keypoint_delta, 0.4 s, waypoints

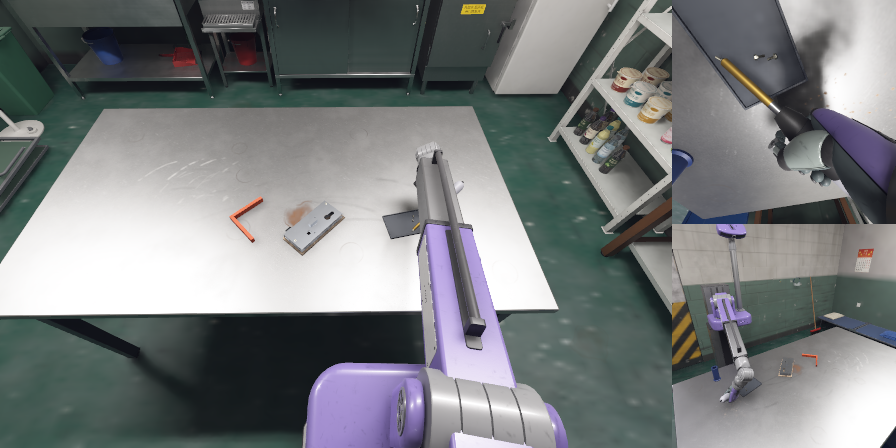R 397 856 630, 61 31 -72, -5 93 36, 0, tips 36 65 102, 19 32 74, 5 29 74, -8 26 69, -20 27 69. Base. Head 1 55. Camera 894, 0 82 57, 100 0 0

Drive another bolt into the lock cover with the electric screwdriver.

R505499497492501494493500495t498505497i501499492m500500499r499502483l502500481 B500500500 E500500
